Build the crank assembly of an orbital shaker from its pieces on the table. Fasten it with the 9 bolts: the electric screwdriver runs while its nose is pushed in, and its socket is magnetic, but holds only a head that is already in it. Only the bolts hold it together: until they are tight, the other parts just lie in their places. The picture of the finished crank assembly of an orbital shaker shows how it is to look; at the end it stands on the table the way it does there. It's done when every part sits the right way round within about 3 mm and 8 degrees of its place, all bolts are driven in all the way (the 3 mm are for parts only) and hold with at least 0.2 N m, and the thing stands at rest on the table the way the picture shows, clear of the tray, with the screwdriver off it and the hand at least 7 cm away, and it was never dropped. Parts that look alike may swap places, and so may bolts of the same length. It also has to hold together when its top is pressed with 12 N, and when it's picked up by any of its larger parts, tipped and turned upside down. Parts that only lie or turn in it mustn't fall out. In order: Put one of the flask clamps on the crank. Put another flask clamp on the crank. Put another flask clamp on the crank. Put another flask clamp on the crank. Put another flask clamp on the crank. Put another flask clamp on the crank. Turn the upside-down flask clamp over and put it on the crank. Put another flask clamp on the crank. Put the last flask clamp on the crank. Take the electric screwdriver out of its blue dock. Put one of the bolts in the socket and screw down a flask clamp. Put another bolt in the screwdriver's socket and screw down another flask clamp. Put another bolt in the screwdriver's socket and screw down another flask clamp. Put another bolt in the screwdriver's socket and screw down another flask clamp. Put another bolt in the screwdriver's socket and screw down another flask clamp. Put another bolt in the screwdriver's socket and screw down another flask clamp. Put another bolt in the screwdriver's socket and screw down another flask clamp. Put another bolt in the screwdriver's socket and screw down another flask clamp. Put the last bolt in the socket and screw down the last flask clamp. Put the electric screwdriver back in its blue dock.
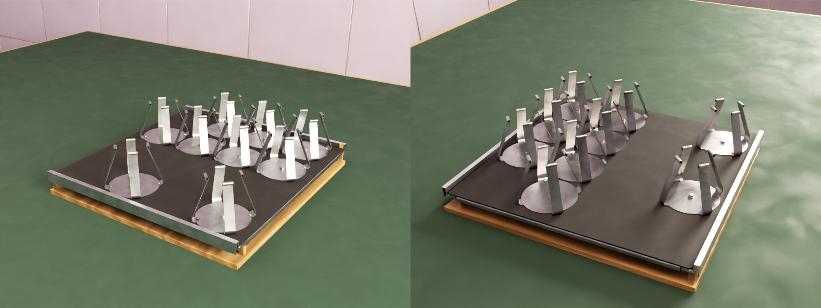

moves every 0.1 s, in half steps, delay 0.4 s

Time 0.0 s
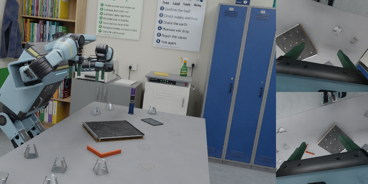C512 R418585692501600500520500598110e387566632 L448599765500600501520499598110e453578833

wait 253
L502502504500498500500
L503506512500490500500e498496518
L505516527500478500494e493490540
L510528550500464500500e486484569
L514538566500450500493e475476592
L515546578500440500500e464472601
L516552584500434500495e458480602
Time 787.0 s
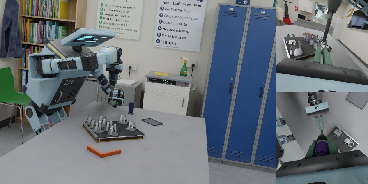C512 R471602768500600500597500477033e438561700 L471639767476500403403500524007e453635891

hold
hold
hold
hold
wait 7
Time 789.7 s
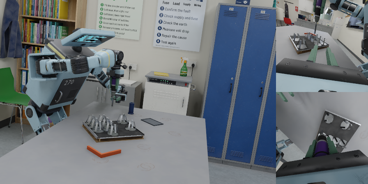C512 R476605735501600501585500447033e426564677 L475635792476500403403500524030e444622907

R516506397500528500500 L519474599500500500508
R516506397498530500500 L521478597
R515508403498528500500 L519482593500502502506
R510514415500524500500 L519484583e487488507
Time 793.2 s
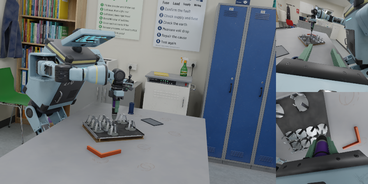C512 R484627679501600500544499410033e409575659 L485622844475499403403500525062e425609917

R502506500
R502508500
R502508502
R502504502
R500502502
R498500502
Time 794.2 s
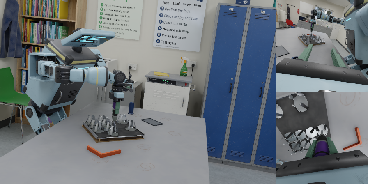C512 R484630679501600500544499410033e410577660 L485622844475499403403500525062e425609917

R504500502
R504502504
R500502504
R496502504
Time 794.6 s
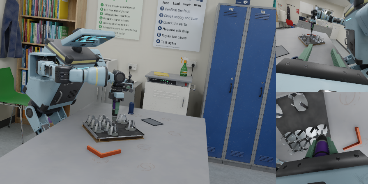C512 R484630678500600500544500410033e409577660 L485622844475499403403500525062e425609917

R496500500
R498500498502500500500
R502498496
R504498498
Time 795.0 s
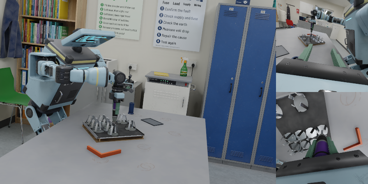C512 R485630679500600500544499410033e410577660 L485622844475499403403500525062e425609917

hold
R502498502
R500500502
R498500502
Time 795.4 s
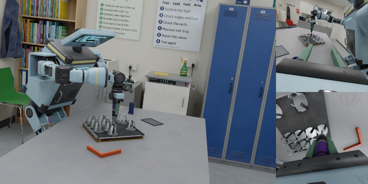C512 R484631679501600500544500410033e409577660 L485622844475499403403500525062e425609917

R496500502
R496500498
hold
hold
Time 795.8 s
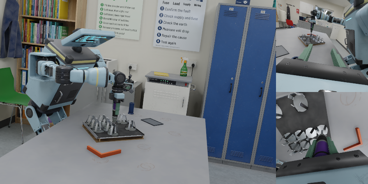C512 R485631679500600500544500410033e410577660 L485622844475499403403500525062e425609917

R500500500
hold
hold
hold
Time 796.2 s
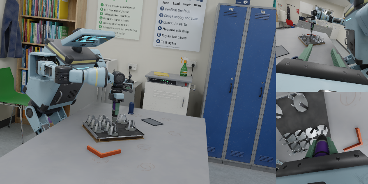C512 R484631679501600500544500410033e409577659 L485622844475499403403500525062e425609917

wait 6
R500502502
R500504502
R500506502
R502510502
R502510502
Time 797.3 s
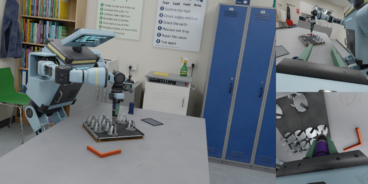C512 R484631679501600500544500410033e409577660 L485622844475499403403500525062e425609917

R502510502
R500510502
R500512502
hold
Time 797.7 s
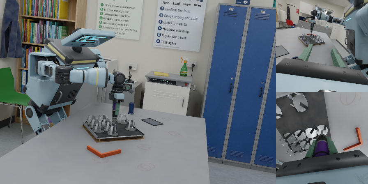C512 R485631679501600500544499410033e410578660 L485622844475499403403500525062e425609917

R498510502
hold
hold
R498510500
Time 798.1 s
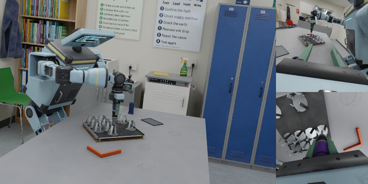C512 R485632679501600499544499410033e410578660 L485622844475499403403500525062e425609917

hold
R496510500
hold
R498510498
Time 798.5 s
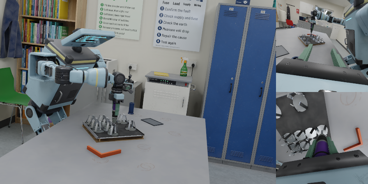C512 R484632679501600499544499410033e410578660 L485622844475499403403500525062e425609917

hold
hold
R500510498
hold
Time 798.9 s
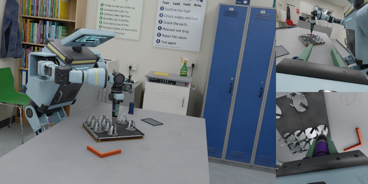C512 R484632679502600500544499410033e409578659 L485622844475499403403500525062e425609917

hold
R500510500
hold
R500510500
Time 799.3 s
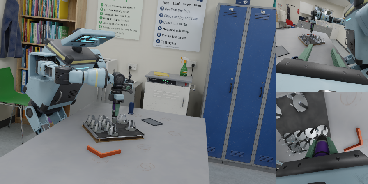C512 R484632679501600501544500410033e409578659 L485622844475499403403500525062e425609917

R500510500
hold
R502510502
hold
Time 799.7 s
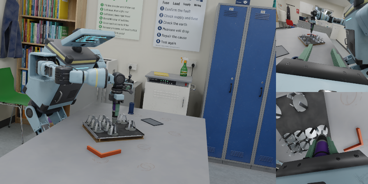C512 R484632679501600500544500410033e410578660 L485622844475499403403500525062e425609917

R502510504
hold
R500508502
R498508502
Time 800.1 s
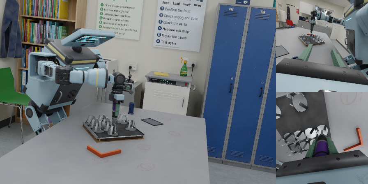C512 R485632679500600500544500410033e410578660 L485622844475499403403500525062e425609917

hold
R498510500
hold
hold
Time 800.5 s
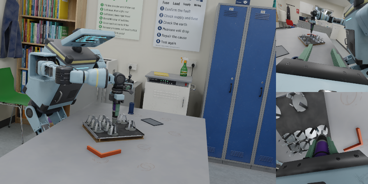C512 R485632679500600499545499411033e410578660 L485622844475499403403500525062e425609917

R498510500
hold
hold
hold
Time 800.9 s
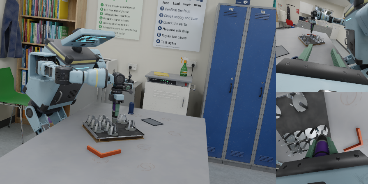C512 R484633679501600500544499410033e409578660 L485622844475499403403500525062e425609917

hold
hold
hold
hold
hold
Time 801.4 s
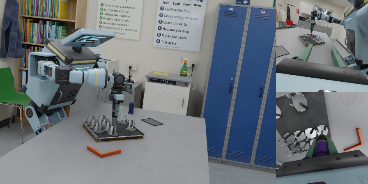C512 R484633679501600500544499410033e409578660 L485622844475499403403500525062e425609917

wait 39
R500506502
R500500502
R500492500
R500482500
R498466502
R498446502
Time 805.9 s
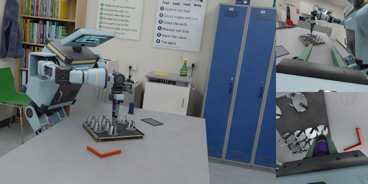C512 R484632679501600500544499410033e409578660 L485622844475499403403500525062e425609917

R498438502
R498436500
R498440498
R500450498
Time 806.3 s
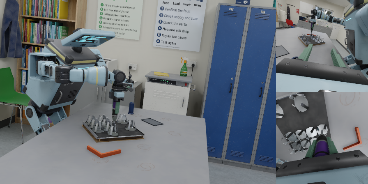C512 R484627679500600500544500410033e409577660 L485622844475499403403500525062e425609917

R500464498
R500478500
hold
hold
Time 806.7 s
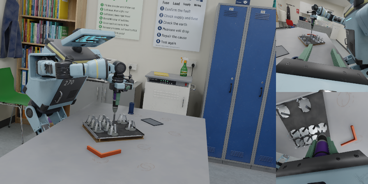C512 R484615679501600500544500410033e409571660 L485622844475499403403500525062e425609917

hold
hold
hold
hold
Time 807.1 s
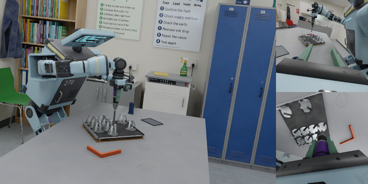C512 R484611679501600500544500410033e410568661 L485622844475499403403500525062e425609917

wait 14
B498501505
B495504515
B491507528
B487509540
R500496504 B483511551
B479514561
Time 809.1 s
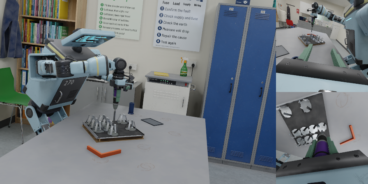C512 R484611679501600500545500411033e410569661 L485622844476499403403500524062e425609917

B477515568
B475516573
B474517576
B474517577
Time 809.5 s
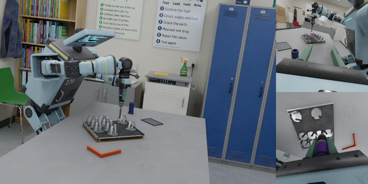C512 R493611698500600500554500416033e422569671 L476622862487499401401500513062e407609928

B475516575
B476515571
B478514565
B480513558
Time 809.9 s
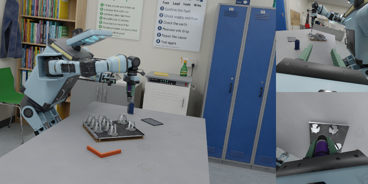C512 R504611736500600500571500430033e440569695 L451622892508499400400500492062e371609942

B484511548
B488509537
L502500498502500500500 B492506524
B496503512
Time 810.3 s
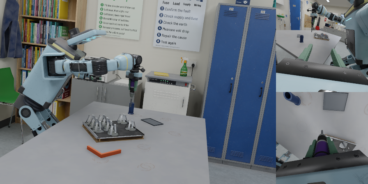C512 R506611775500600500585500447033e452569721 L421622917530499405405500470062e332609948

hold
hold
hold
hold
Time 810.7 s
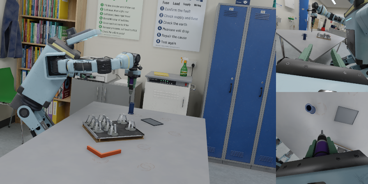C512 R504611797500600500590500457033e457569737 L403622928541500409409500459062e310609948

hold
hold
hold
hold
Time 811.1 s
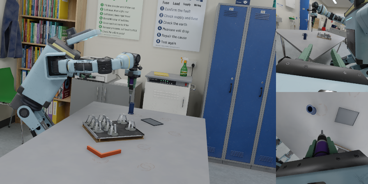C512 R504611797500600501590500457033e457569737 L402622928541500409409500459062e310609948

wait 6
R500498504500498500500
R503496512500494500500
R505496527500488500500
R507496547500478500500
R510496566500468500500
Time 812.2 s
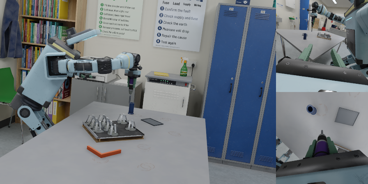C512 R504611798500600501590500457033e457569737 L402622928541500409409500459062e310609948

R513498582500460498500
R514498590500456498500
R512498584500460498500
R510496570500466500500
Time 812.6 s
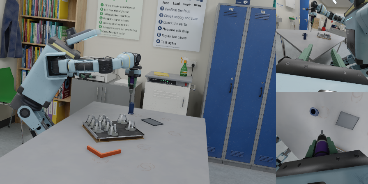C512 R505611803500600501594500466033e458568743 L402622928541500409409500459062e310609948

R507496547500476500500
R503498529500486498500
R501498512
hold
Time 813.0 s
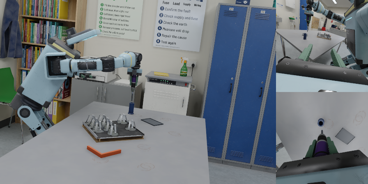C512 R508611821500600500600500496033e460568762 L402622928541500409409500459062e310609948

hold
hold
hold
hold
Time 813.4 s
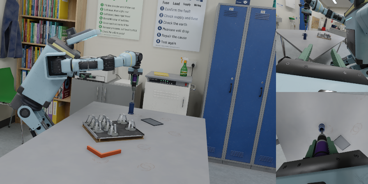C512 R508611829501600500600499508033e459568770 L402622928541500409409500459062e310609948

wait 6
R500502500
R498510498
R498522498
R498532500
R498540500
R498544498
R500542500
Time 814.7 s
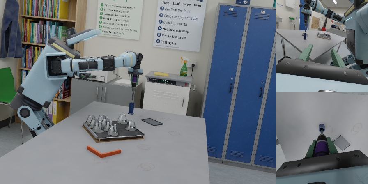C512 R508612828501600500600499508033e459568770 L402622928541500409409500459062e310609948

R500538502
R500536502
R498534500
R498532498
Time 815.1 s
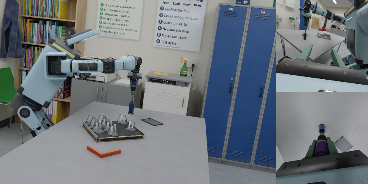C512 R508620828501600500600499508033e460573768 L402622928541500409409500459062e310609948

R500528500
R500526502
R500522502
R500516502
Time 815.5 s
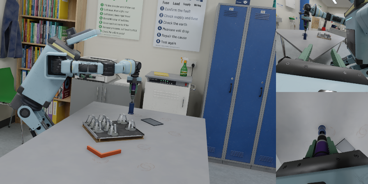C512 R508629828501600500600499508033e460577768 L402622928541500409409500459062e310609948

R500512502
R500508500
R500506500
hold
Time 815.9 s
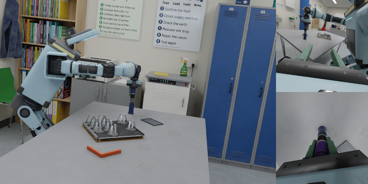C512 R508635828501600500600499508033e460580768 L402622928541500409409500459062e310609948

hold
hold
hold
hold
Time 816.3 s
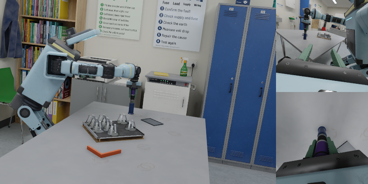C512 R508637828501600500600499508033e460581768 L402622928541500409409500459062e310609948

hold
R500500502502500500529
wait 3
R500498498
R500490498
